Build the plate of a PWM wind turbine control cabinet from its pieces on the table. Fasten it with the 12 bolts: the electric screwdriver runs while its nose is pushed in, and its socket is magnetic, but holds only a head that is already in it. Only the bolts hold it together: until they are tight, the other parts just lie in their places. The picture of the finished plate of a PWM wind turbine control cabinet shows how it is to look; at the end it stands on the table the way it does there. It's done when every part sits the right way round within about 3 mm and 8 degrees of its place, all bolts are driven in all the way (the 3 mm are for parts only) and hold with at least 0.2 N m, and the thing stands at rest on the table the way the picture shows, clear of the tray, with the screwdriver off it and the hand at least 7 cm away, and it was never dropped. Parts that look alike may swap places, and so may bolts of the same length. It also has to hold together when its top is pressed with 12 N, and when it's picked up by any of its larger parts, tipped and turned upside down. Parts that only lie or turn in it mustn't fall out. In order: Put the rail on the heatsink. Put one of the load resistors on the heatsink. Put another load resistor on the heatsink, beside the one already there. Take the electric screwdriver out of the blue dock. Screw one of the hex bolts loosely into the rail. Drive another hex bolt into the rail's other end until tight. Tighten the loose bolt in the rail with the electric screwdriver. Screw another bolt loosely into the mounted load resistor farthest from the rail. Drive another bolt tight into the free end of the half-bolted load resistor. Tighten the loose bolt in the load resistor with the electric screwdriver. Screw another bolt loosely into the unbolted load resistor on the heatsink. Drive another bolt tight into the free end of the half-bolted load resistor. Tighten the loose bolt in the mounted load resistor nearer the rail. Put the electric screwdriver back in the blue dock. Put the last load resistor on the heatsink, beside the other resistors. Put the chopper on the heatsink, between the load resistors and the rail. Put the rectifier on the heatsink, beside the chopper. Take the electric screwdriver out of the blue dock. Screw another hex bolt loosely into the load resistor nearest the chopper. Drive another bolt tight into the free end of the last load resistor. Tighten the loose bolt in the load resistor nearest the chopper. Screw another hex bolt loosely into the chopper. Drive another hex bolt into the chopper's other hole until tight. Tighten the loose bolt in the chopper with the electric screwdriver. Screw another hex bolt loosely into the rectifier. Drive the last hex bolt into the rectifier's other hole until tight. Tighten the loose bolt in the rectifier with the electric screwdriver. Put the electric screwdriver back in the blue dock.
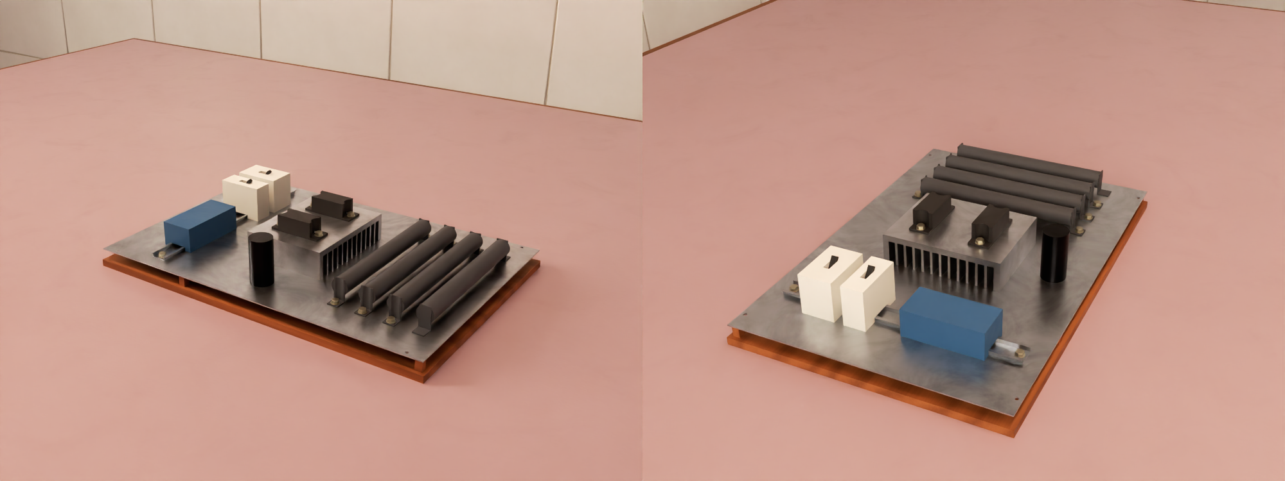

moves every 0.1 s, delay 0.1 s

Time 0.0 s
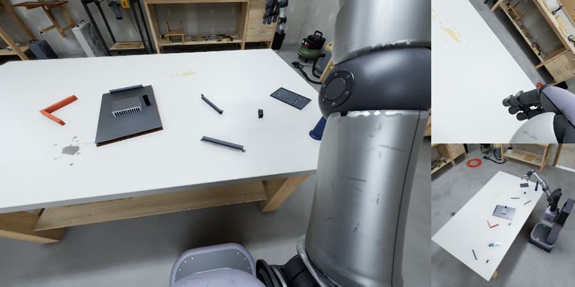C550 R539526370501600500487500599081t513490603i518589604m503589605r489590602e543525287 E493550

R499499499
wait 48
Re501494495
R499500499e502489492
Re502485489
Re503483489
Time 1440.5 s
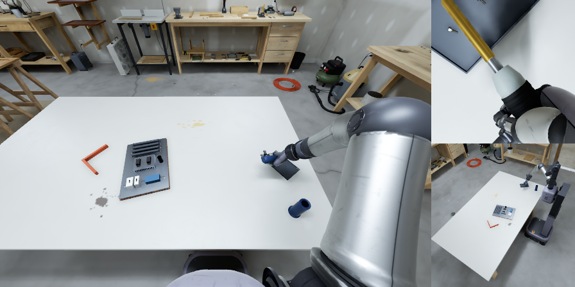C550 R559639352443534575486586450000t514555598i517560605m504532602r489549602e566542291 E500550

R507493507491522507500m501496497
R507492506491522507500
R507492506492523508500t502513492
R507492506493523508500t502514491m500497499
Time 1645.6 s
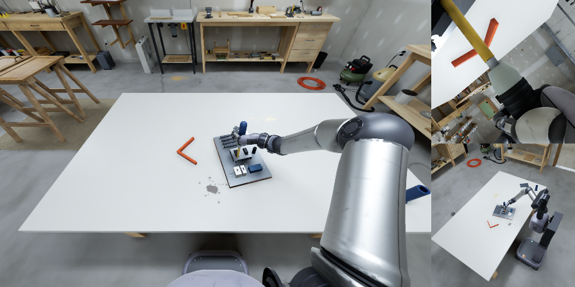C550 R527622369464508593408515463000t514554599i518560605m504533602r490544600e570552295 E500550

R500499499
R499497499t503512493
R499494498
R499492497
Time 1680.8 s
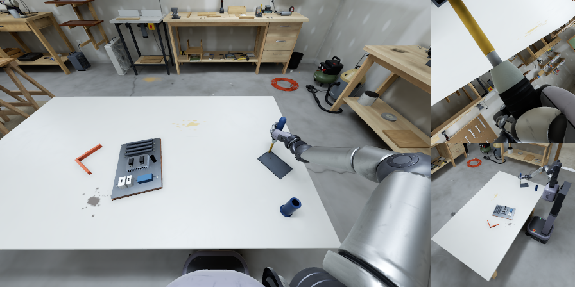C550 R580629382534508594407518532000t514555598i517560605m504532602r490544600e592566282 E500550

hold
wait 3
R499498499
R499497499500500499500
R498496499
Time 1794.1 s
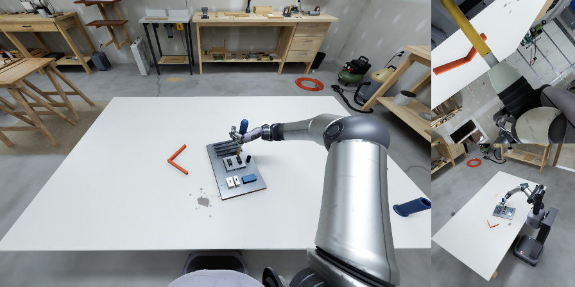C550 R522617365430508571431519430000t514555598i518560605m504532602r490544600e566556297 E500550

hold
R499501498
R499501498m501496497
R499501498t501510494
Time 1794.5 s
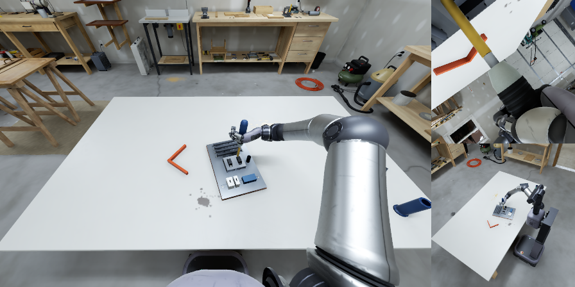C550 R522618365430508571431519430000t514555598i518560605m504532602r490544600e566556297 E500550

hold
Rm500498499
hold
hold
hold
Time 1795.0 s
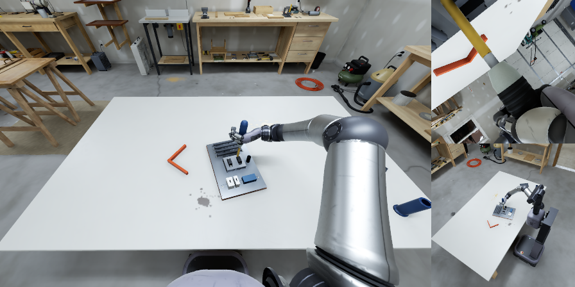C550 R522618365430508571431519430000t514555598i518560605m504531601r490544600e566557297 E500550

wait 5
R499498499i499493498
R499497499
R499496499
R498495499
hold
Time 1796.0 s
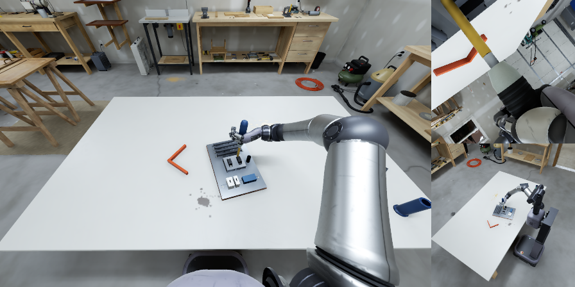C550 R522618365430508571431519430000t514555598i517560604m504532601r490544600e566556297 E500550

R499497499
hold
R500500499
R500501499
R500502499
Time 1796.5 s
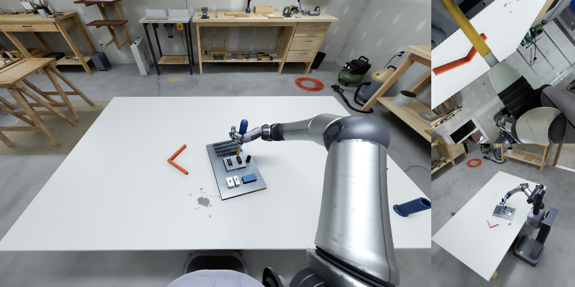C550 R522617365430508571431519430000t514555598i517560604m504532601r490544600e566556297 E500550

R499501499
R499501499
hold
hold
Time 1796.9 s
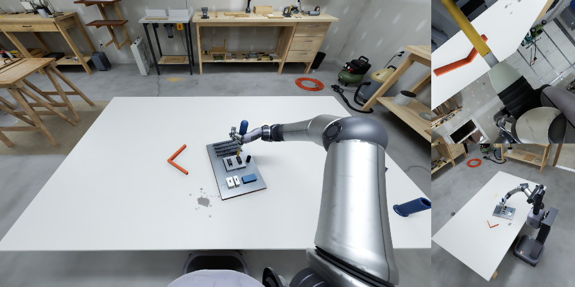C550 R522618365430508571431519430000t514555598i517560604m504532601r490544600e566557297 E500550

hold
Ri500493499
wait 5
R499499499
hold
R499500498
R498500498
hold
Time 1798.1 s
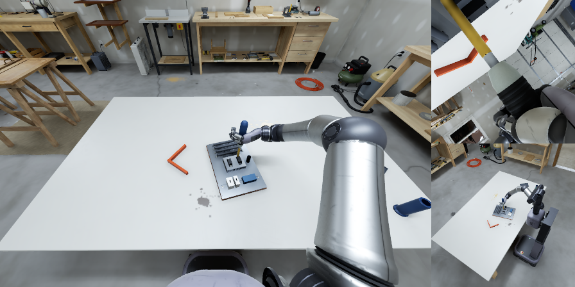C550 R522619365430508571431519430000t514555598i518560605m504532601r490544600e566557297 E500550

R499500499
hold
R499499499m500498499
hold
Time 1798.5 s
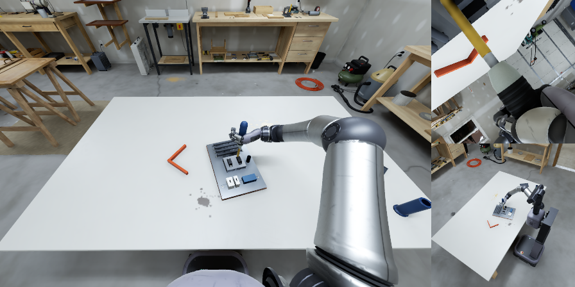C550 R522619365430508571431519430000t514555598i518560605m504532601r490544600e566557297 E500550

hold
hold
hold
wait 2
R499499499
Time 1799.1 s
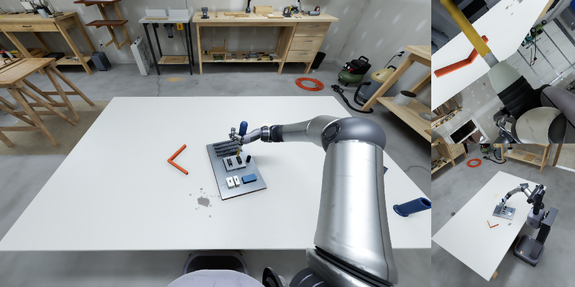C550 R522619365430508571431519430000t514555598i518560605m504532601r490544600e566557297 E500550

R499500499
R499502500
R499502500
R499503500
R499504500
R499504500
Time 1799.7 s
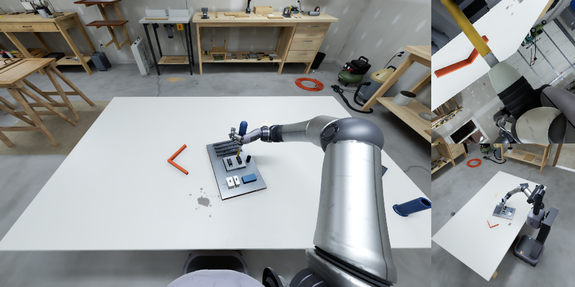C550 R522620366430508571431519430000t514555598i518560605m504532601r490544600e566558298 E500550

R499504500
R499504500
hold
hold
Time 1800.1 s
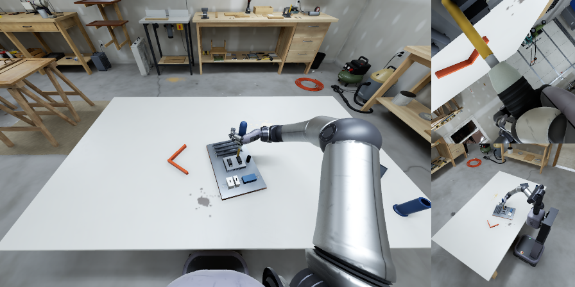C550 R522620366430508571431519430000t514555598i518560605m504532601r490544600e566558298 E500550

hold
hold
hold
hold
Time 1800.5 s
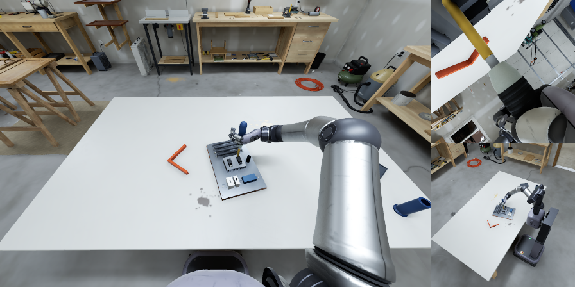C550 R522620366430509571431519430000t514555598i518560605m504532601r490544600e566558299 E500550

hold
hold
hold
hold
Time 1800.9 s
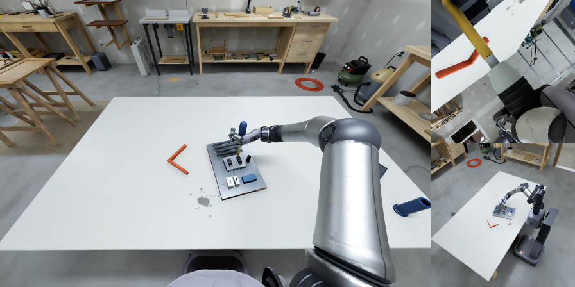C550 R522620366430509571431519430000t514555598i518560605m504532601r490544600e566558299 E500550

hold
hold
hold
hold
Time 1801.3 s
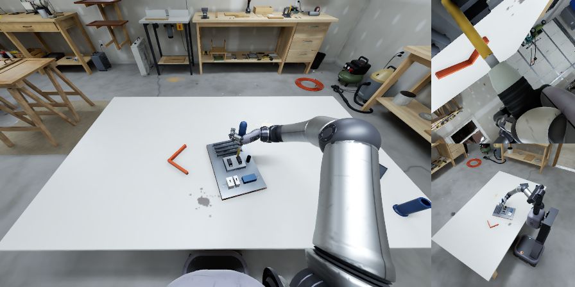C550 R522620366430509571431519430000t514555598i518560605m504532601r490544600e566559299 E500550

hold
hold
hold
hold
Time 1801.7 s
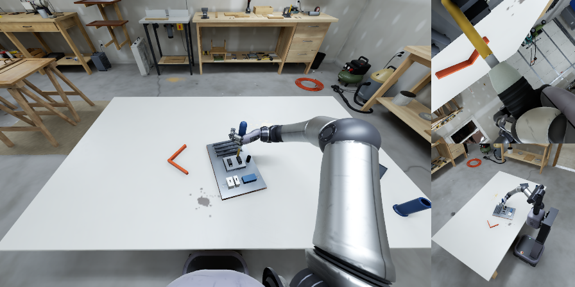C550 R522620366430508571431519430000t514555598i518560605m504532601r490544600e566559299 E500550

hold
hold
R499501499
R500499499
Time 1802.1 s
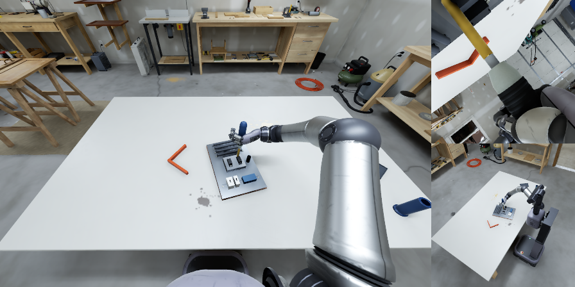C550 R522620366430508571431519430000t514555598i518560605m504532601r490544600e566559299 E500550

R500496498
R500491499
R499486500
R499482500
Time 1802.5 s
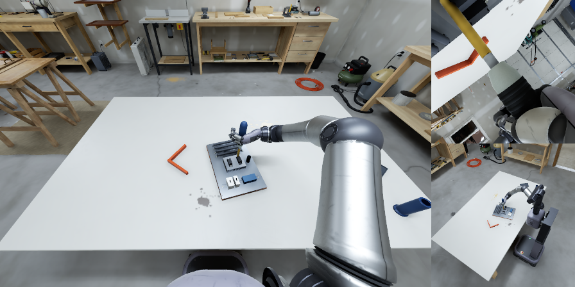C550 R522620366430509571431519430000t514555598i518560605m504532601r490544600e566558298 E500550

R499484499
R499489499
R499493500
hold
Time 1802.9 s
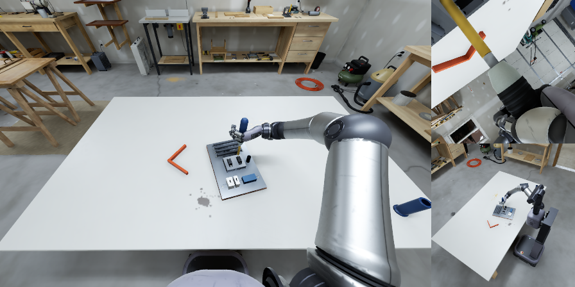C550 R522615366430508571431519430000t514555598i518560605m504532601r490544600e566555297 E500550

hold
hold
hold
hold
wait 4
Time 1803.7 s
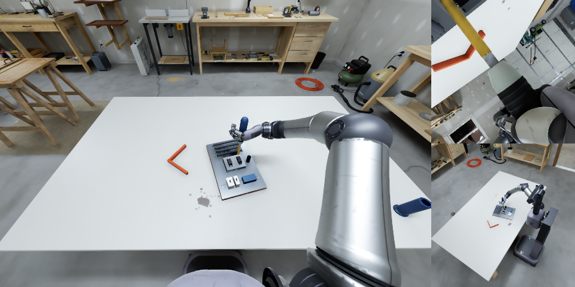C550 R522615366430508571431519430000t514555598i518560605m504532601r490544600e566554297 E500550

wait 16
Rt500510494
hold
hold
R499497499
R499492499
R499483499e504491495
R499471499
R499459499
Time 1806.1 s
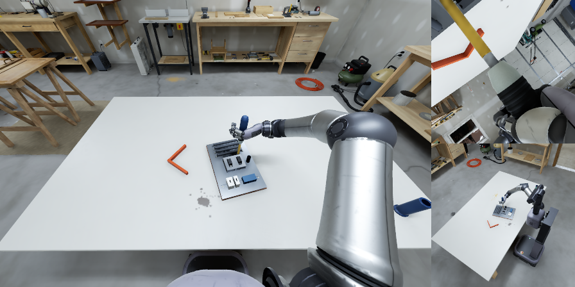C550 R522612366430508571431519430000t514555598i518560605m504532601r490544600e566553296 E500550

R499454499
R499456499
R499466498t501510494
R499477498
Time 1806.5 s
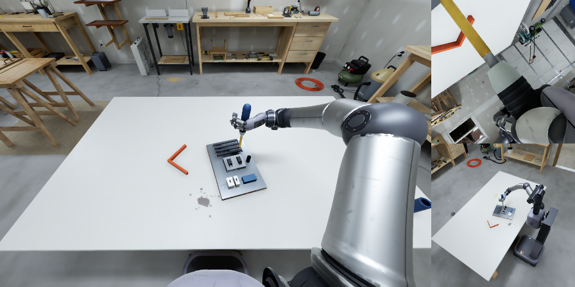C550 R522599366430508571431519430000t514555598i518560605m504532601r490544600e567546292 E500550

hold
R499494499
hold
hold
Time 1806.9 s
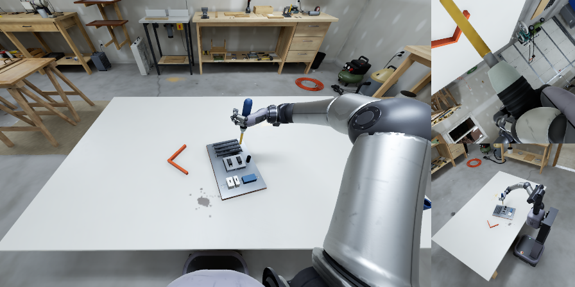C550 R522595366430508571431519430000t514555598i518560605m504532601r490544600e566543291 E500550

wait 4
B500498500
B500491500
B500482500
B500472500
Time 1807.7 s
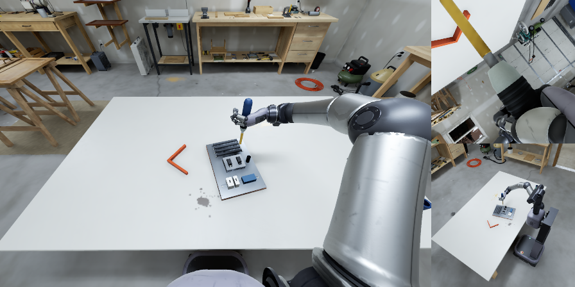C550 R523595366430508571431519430000t514555598i518560605m504532601r490544600e568543291 E500550

B500463499
B500454499
B500447499
B500442500
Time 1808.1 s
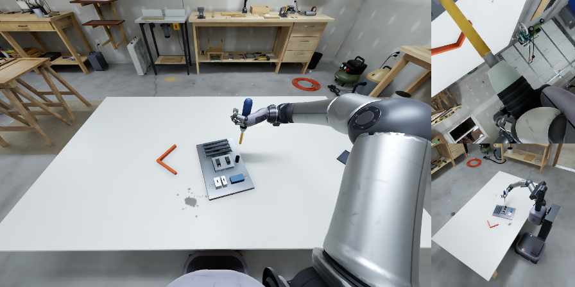C550 R522595366430508571431519430000t514555598i518560605m504532601r490544600e567543291 E500550

B500438500
B500434499
B500431499
B500431499
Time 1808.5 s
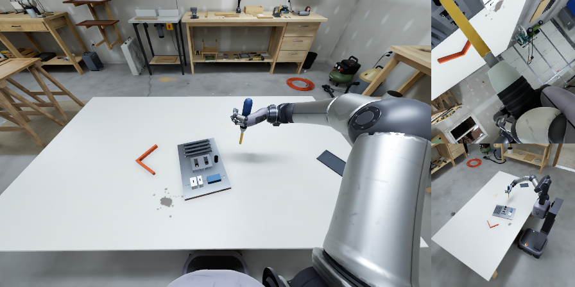C550 R522595366430508571431519430000t514555598i518560605m504532601r490544600e567543290 E500550

B500432499
B501435499
B501438499
B500443499
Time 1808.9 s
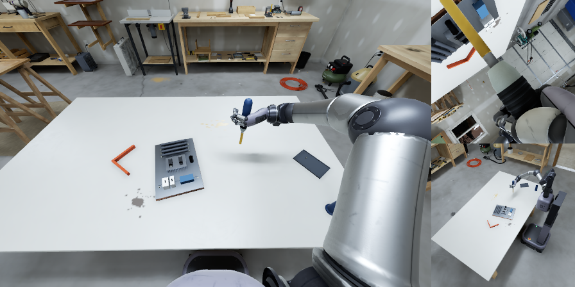C550 R522595366430508571431519430000t514555598i518560605m504532601r490544600e566543291 E500550

B499449500
B500457500
B500465500
B500474499
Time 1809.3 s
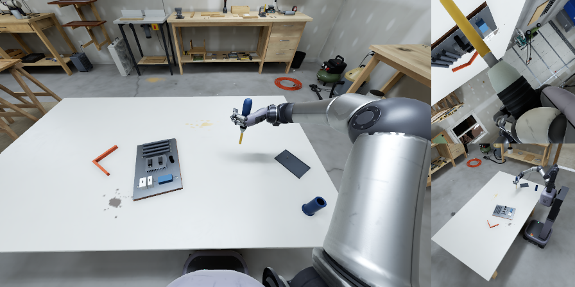C550 R522595366430507571431519430000t514555598i518560605m504532601r490544600e565543291 E500550

B500483499
hold
hold
hold
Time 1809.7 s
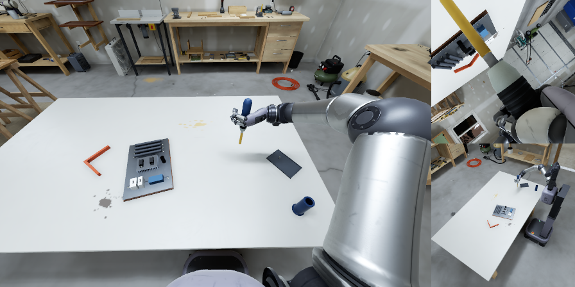C550 R521595366430508571431519430000t514555598i518560605m504532601r490544600e565543291 E500550

hold
hold
hold
hold
